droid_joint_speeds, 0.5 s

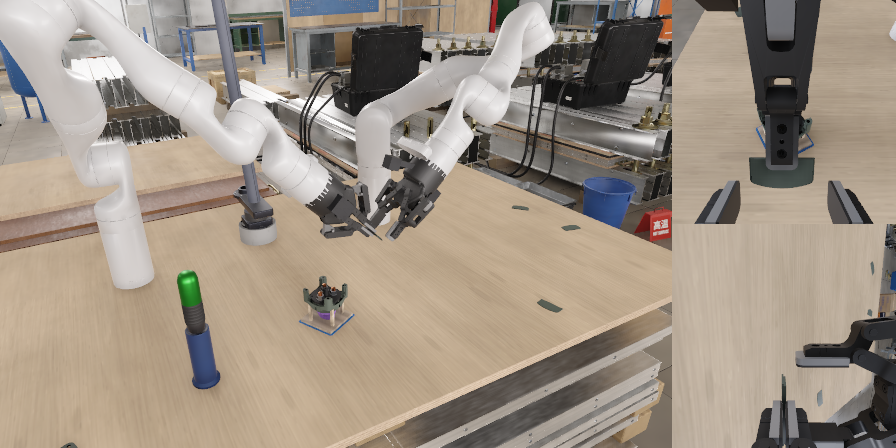R joints -6 45 -56 108 -5 16 153, 425 93 187, 0 70 -71, 0 71 70, 2. L joints -51 60 -81 118 28 35 55, 424 143 179, 0 -71 -71, -100 0 0, 60. Camera 1184 -330 605, -82 39 -43, 45 89 -3

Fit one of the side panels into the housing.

[0.68, -0.34, 0.63, -0.32, 0.53, 0.83, -0.25, 1.00, -0.12, -0.06, -0.02, -0.23, -0.02, 0.36, 0.08, 0.37]
